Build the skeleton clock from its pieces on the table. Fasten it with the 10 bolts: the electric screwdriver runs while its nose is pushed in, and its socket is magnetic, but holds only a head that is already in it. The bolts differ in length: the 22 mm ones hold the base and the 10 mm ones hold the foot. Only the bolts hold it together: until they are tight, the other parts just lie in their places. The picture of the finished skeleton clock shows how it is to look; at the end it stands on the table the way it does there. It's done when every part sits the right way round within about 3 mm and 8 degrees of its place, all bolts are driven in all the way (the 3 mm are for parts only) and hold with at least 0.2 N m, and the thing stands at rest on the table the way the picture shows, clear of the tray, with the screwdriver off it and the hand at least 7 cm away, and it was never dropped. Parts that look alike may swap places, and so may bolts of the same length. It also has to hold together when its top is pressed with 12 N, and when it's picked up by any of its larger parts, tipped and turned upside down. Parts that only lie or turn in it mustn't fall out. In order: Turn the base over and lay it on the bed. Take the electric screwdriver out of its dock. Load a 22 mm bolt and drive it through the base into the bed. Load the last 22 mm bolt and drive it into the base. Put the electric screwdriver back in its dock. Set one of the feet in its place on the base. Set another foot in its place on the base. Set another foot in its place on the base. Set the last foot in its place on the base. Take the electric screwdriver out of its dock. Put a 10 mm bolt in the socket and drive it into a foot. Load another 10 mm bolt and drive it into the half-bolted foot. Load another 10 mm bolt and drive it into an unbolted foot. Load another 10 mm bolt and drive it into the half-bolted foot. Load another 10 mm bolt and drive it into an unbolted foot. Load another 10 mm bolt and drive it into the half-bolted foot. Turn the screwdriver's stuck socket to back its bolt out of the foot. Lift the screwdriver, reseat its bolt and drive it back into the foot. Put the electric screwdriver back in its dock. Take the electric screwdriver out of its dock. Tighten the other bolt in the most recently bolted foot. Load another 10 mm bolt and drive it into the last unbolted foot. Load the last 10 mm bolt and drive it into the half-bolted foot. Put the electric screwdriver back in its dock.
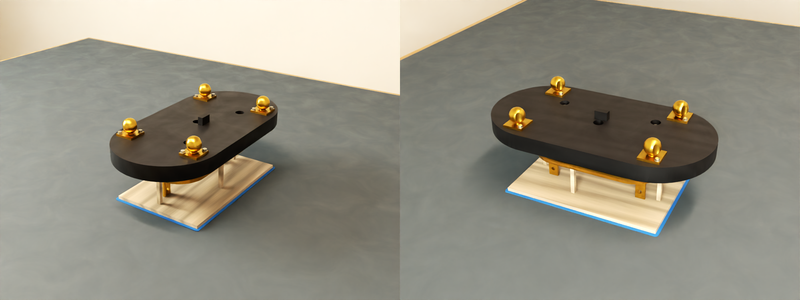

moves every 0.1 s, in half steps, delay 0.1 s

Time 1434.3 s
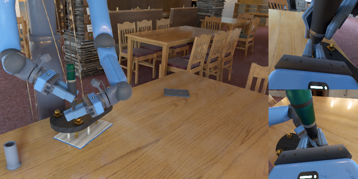C523 R451588451588547490488502401030e363574527 L441606449412529462460499592014e468558540

hold
R500500502500496500500
R498500502500490500500
R499502504500472500500
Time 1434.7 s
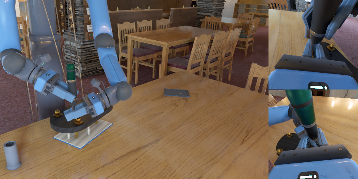C523 R451588452588547492490502401030e363574527 L441606449412529462460499592014e468558540

R499502508500440500500
R500502510500414500500
R497502509500404502500
R495500507500418502500
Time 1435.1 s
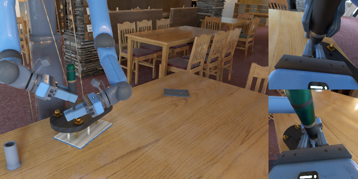C523 R451588453581546535538502408030e370572509 L441606449412529462460499592014e468558540

R497498505498456502500
R498500502498488502500
hold
hold
